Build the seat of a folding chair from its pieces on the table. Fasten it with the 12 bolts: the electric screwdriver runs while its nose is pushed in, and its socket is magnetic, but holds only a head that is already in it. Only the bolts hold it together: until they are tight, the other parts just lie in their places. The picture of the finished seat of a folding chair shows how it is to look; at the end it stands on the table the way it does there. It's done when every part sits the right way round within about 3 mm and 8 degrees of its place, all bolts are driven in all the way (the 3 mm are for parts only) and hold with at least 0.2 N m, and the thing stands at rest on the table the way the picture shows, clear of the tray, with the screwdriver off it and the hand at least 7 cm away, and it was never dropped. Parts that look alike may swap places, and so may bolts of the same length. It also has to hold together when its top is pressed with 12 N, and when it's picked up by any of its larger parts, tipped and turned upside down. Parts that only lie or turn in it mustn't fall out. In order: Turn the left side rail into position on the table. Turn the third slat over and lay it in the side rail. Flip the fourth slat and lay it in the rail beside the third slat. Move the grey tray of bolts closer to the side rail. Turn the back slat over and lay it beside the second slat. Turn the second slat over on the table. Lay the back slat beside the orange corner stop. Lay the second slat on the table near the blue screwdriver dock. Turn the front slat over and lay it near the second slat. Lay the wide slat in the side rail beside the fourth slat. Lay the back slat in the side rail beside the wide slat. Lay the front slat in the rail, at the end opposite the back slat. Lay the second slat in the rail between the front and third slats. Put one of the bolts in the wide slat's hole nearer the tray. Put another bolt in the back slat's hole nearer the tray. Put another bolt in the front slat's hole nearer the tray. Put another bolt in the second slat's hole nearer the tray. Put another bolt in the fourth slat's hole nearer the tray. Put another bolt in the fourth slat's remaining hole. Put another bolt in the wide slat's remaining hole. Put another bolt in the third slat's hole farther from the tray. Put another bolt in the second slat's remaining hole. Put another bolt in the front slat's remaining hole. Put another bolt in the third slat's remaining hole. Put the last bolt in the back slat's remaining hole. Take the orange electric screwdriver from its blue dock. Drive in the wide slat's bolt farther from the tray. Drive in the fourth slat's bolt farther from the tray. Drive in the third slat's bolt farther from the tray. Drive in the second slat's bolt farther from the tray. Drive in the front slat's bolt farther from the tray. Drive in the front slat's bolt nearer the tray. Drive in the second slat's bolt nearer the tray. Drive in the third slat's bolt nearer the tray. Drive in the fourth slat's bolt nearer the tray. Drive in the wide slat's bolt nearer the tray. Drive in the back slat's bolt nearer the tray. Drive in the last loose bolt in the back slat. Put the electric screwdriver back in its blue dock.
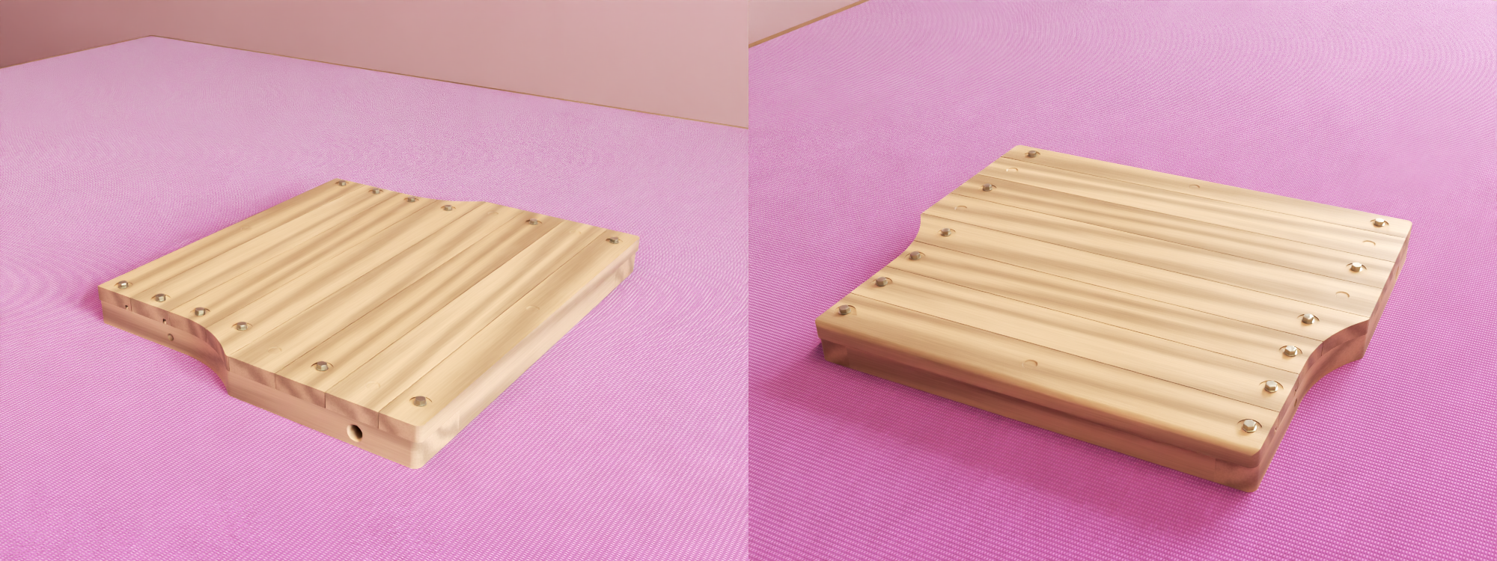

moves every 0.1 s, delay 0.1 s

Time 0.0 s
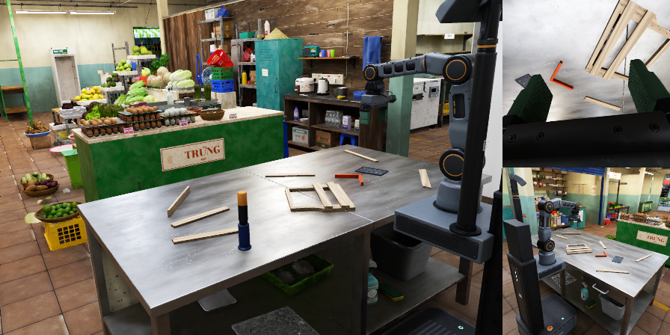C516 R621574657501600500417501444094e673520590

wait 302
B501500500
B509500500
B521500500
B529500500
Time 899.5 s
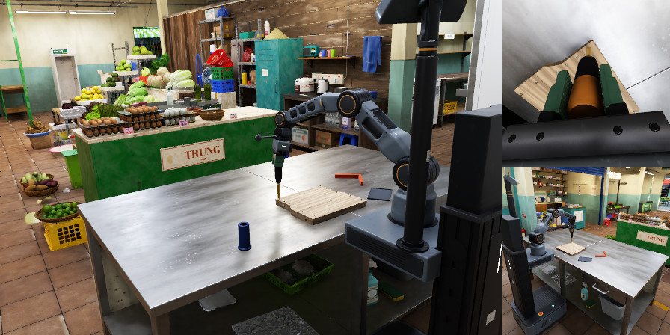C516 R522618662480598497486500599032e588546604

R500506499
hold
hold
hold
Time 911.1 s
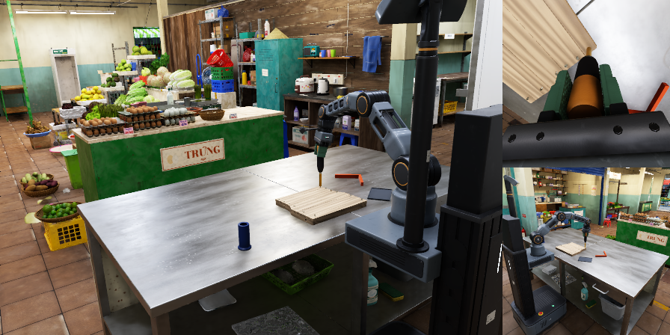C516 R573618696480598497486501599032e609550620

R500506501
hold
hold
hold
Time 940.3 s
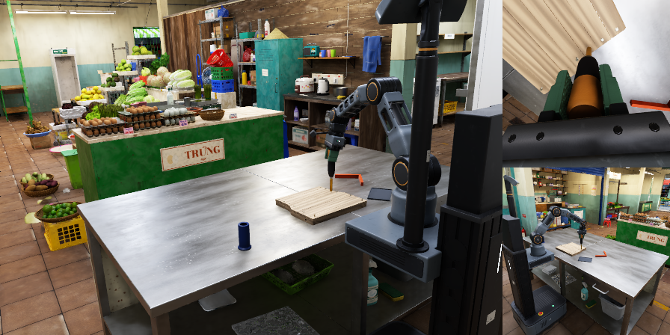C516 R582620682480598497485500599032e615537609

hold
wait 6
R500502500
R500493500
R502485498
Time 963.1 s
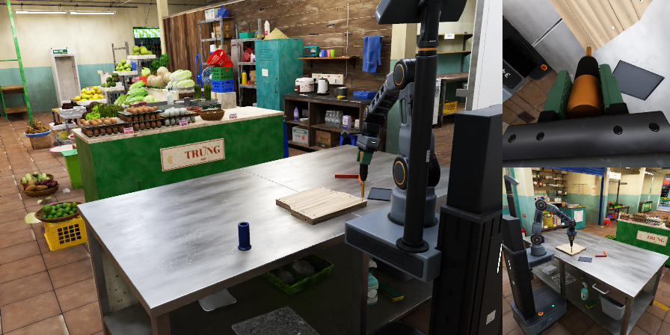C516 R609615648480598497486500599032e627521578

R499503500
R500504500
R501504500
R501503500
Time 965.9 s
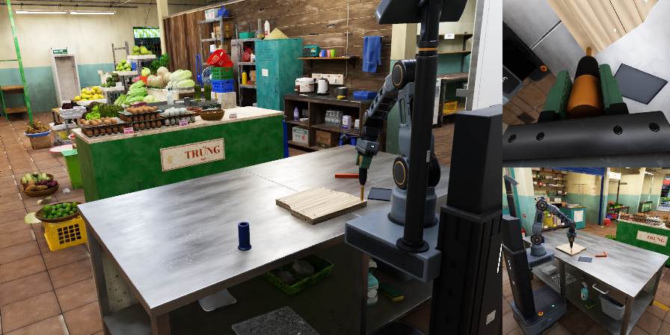C516 R609619648480598497486500599032e627522580

hold
hold
R500505500
hold
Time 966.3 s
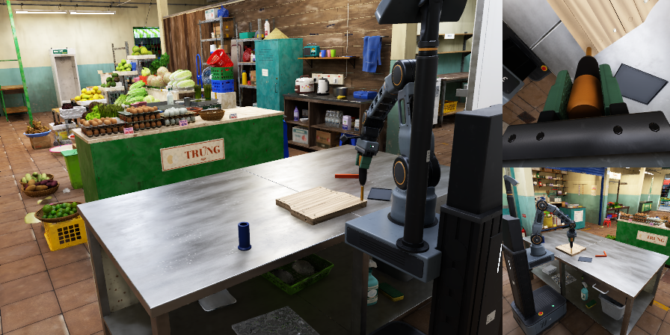C516 R609619648480598496486501599032e627522581

hold
hold
hold
hold
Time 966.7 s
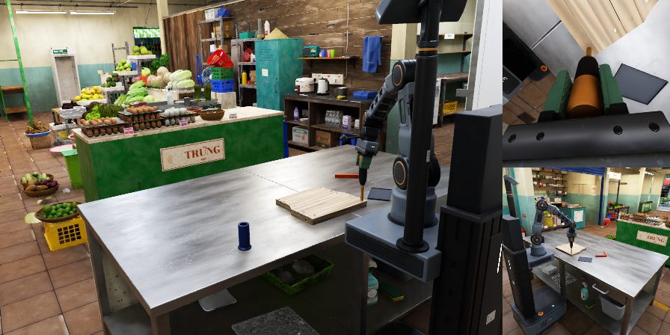C516 R609619648480598496486501599032e627522580

hold
hold
hold
R500505500
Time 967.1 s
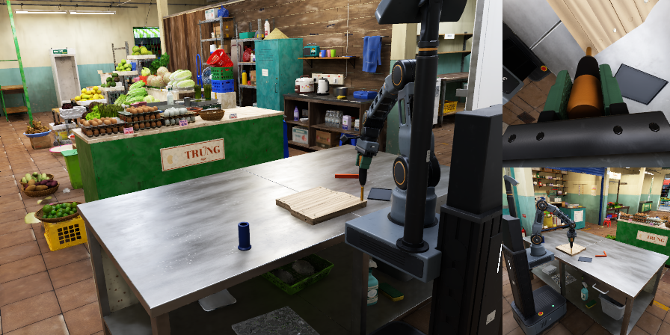C516 R609619648480598496486501599032e627522581

hold
hold
hold
hold
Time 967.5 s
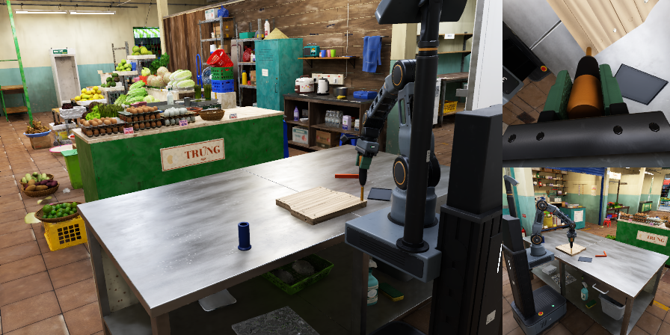C516 R609619648480598496486501599032e627522581

hold
hold
hold
hold
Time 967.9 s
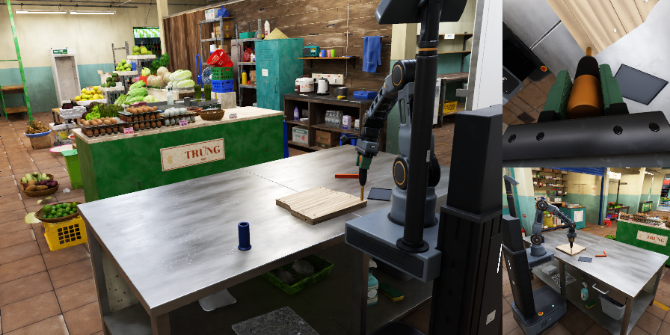C516 R609619648480598496486501599032e627522581

R499505500
hold
hold
R500505500
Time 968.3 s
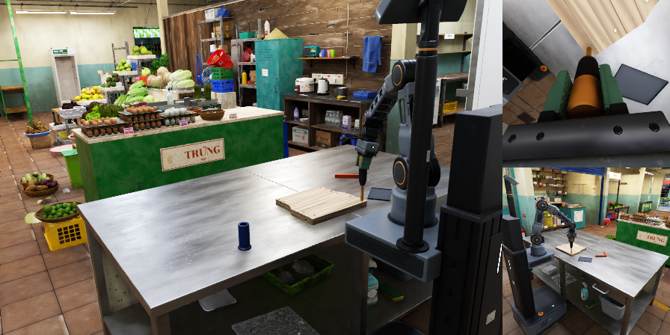C516 R609619648480598497486501599032e627522581

hold
R500505500
hold
hold
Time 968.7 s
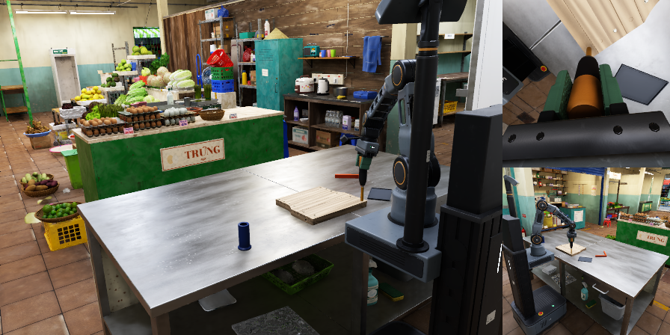C516 R609620648480598497486501599032e627522581

hold
R500505501
hold
hold
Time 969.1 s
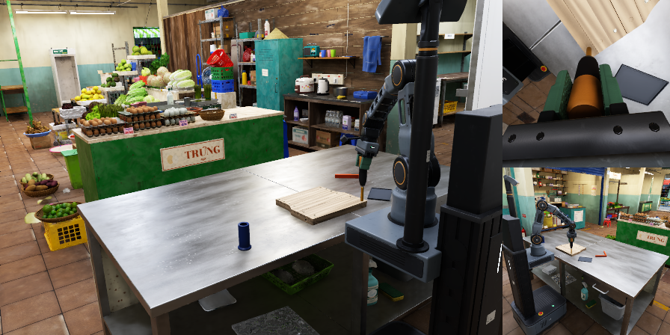C516 R609620648480598496486501599032e627522581

hold
hold
hold
hold
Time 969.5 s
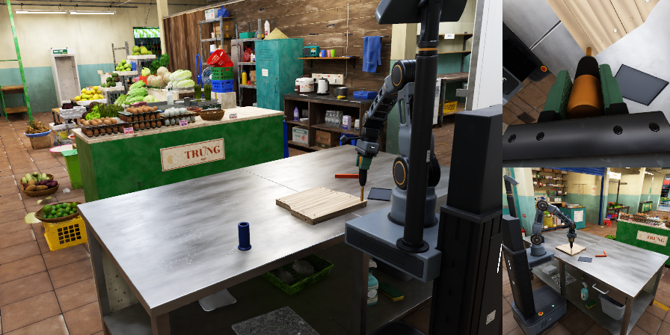C516 R609620648480598496486501599032e627522581

hold
hold
hold
hold
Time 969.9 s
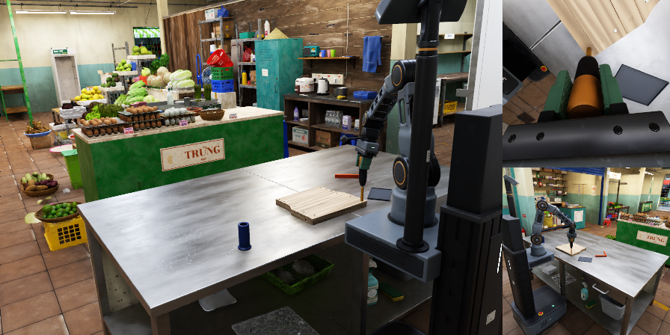C516 R609620648480598496486501599032e627522581

hold
hold
hold
hold
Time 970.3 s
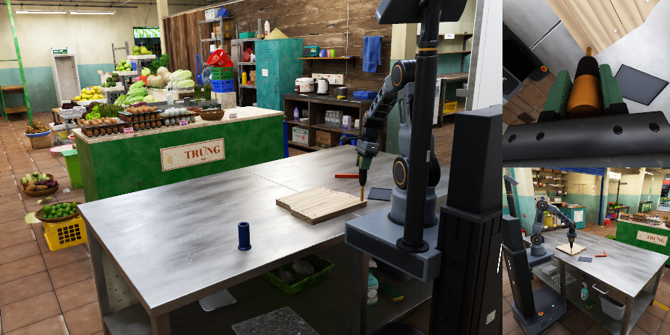C516 R609620648480598496486501599032e627522581

hold
R499505501
hold
hold
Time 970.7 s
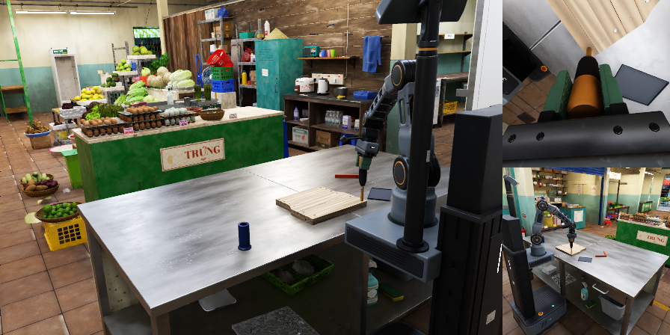C516 R609620648480598496486501599032e627522581

R500503501
R500494501
R499484500
R487480492
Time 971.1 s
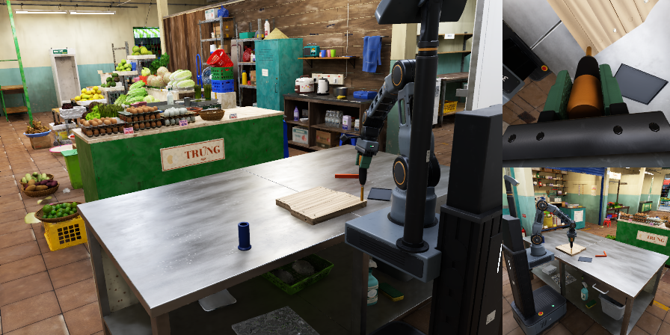C516 R609618648480598496486501599032e627522581

R472480483
R460488477
R455495475
R454498473
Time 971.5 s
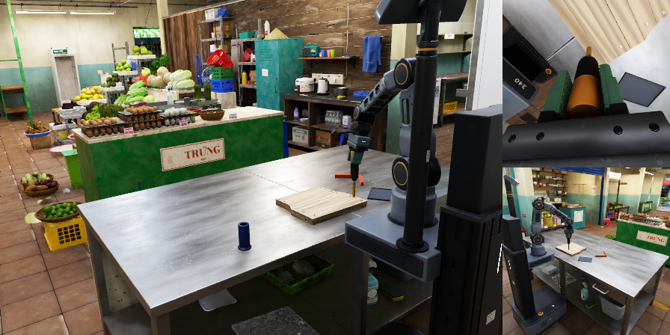C516 R596612640481598497486500599032e626520572

R455499472
R456499471
R456499471
R457499470
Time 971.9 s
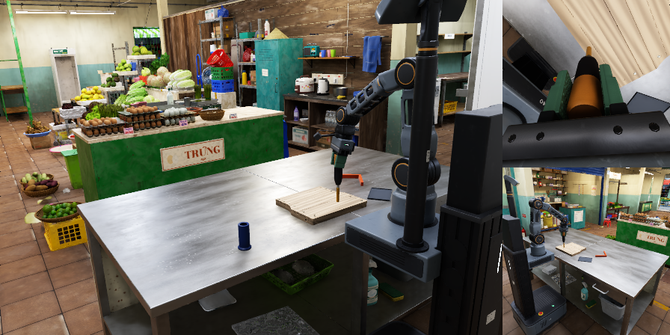C516 R577612628481598497486500599032e625520567

R459499470
R462500472
R466501475
R477504483
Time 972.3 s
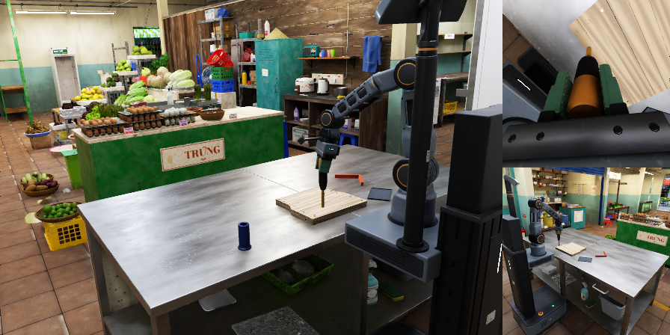C516 R560612615480598498486500599032e624520566

R489508491
R496506497
R499502499
hold
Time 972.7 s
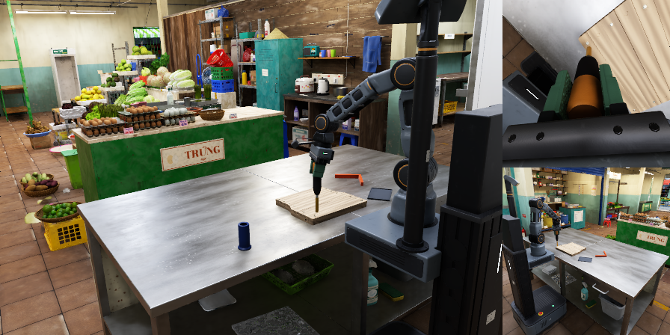C516 R555614611480598497486500599032e621520567

hold
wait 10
R498499499
R494499498
R493500498
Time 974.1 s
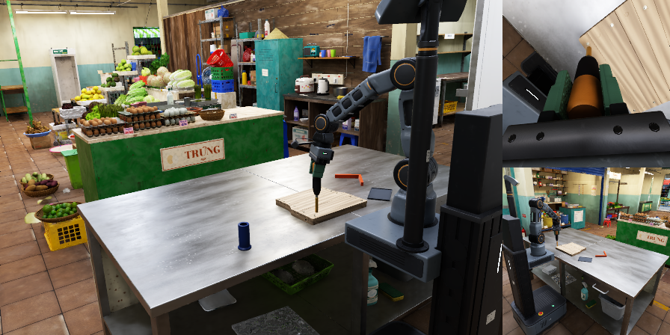C516 R555614611480598497486500599032e621520568

R495501499
R498502500
R500503500
R501504500
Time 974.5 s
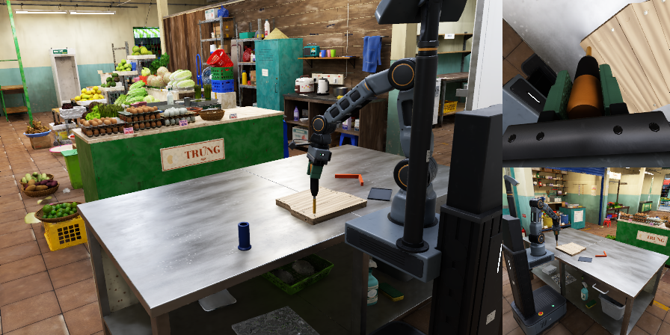C516 R553615610480598497486500599032e619520568

R500504499
R500503499
R500503499
R500505500
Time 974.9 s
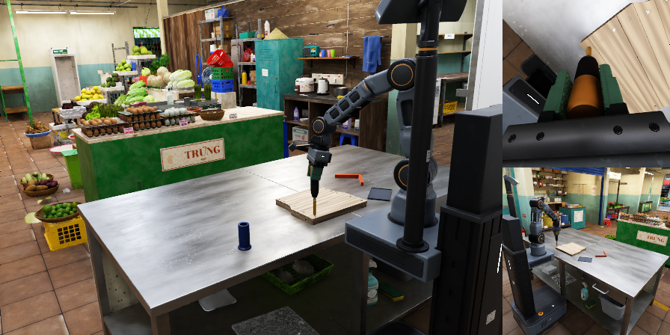C516 R553617610480598497486500599032e619520569

R500506499
R501506499
R501506499
R500506500
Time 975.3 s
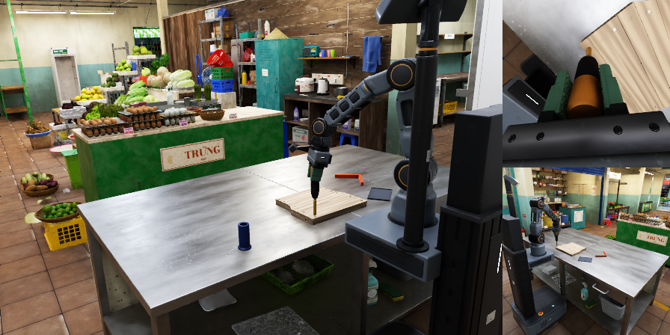C516 R553618610480598497486500599032e618521569

hold
hold
R500504500
hold
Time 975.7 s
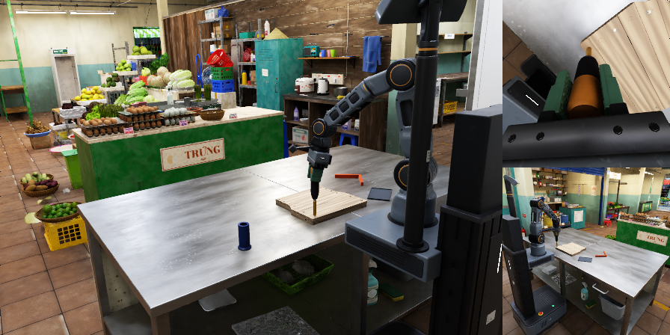C516 R553618610480598497486500599032e618521569

R500504500
hold
R500504500
hold
